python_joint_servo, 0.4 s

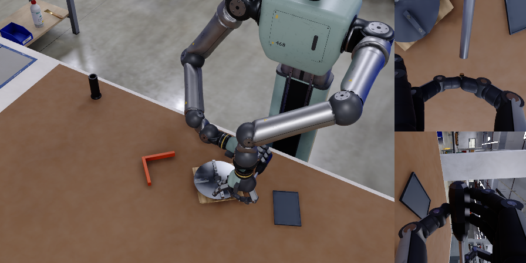R joints 5 34 -37 97 -46 28 12, 385 30 135, 6 100 0, -3 0 100, 23, tips 0 -21 145, 23 20 146, 0 19 146, -23 18 147. L joints 91 6 -111 70 -71 7 63, 584 29 131, 0 1 -100, 3 100 1, 0, tips 0 9 128, 23 -88 141, 0 -5 130, -23 -84 142. Torso joints 784. Base. Camera 1499 333 1477, -61 -32 -73, -48 88 2
right.servo_j([0.089, 0.588, -0.640, 1.695, -0.803, 0.497, 0.203])
right.gripper.move(0.023)
right.move_thumb(0.000, -0.021, 0.145)
right.move_index(0.023, 0.020, 0.146)
right.move_middle(0.000, 0.019, 0.146)
right.move_ring(-0.023, 0.018, 0.147)
left.servo_j([1.584, 0.109, -1.938, 1.221, -1.232, 0.130, 1.103])
left.gripper.move(0.000)
left.move_thumb(0.000, 0.009, 0.128)
left.move_index(0.023, -0.088, 0.141)
left.move_middle(0.000, -0.005, 0.130)
left.move_ring(-0.023, -0.084, 0.142)
torso.move(0.784)
base.move(0.000, 0.000, 0.000)

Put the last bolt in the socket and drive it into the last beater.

right.servo_j([0.089, 0.589, -0.640, 1.696, -0.802, 0.497, 0.202])
right.gripper.move(0.008)
right.move_thumb(0.000, 0.005, 0.133)
right.move_index(0.023, 0.004, 0.141)
right.move_middle(0.000, 0.005, 0.141)
right.move_ring(-0.023, 0.003, 0.141)
left.servo_j([1.584, 0.140, -1.923, 1.300, -1.239, 0.098, 1.147])
left.move_thumb(0.000, 0.007, 0.127)
left.move_index(0.023, -0.092, 0.138)
left.move_middle(0.000, -0.001, 0.128)
